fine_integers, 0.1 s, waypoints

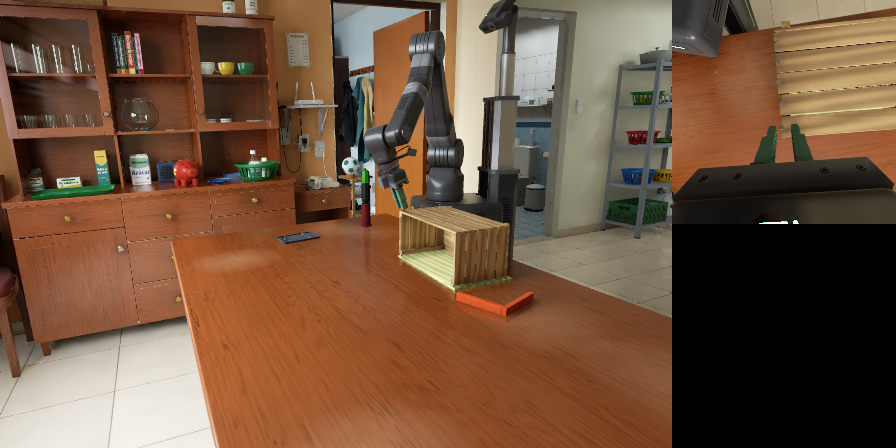R 311 338 937, -34 -9 -94, -26 97 0, 20. Base. Camera 626 1699 1210, -7 -97 -23, -100 8 -3
31142,33844,93666,3603,-27623,708,2001,0,0,0

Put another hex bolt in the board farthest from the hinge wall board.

31805,33809,94510,3513,-27575,709,2001,-8,7,0
